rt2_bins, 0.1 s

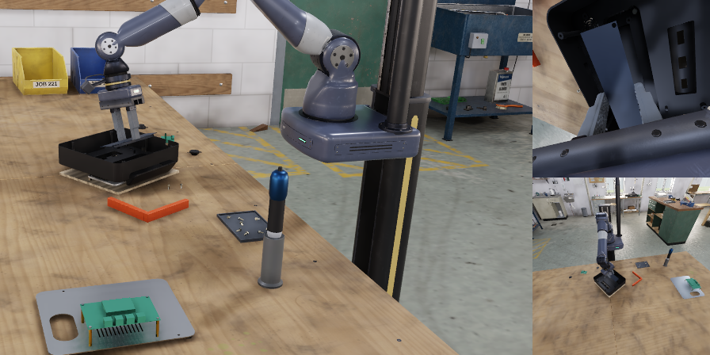R 606 -32 108, -16 23 -96, 53 -80 -28, 38. Base. Camera 1038 1752 664, -39 -86 -33, -92 39 8

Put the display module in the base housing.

0 130 128 124 128 128 128 190 128 128 128
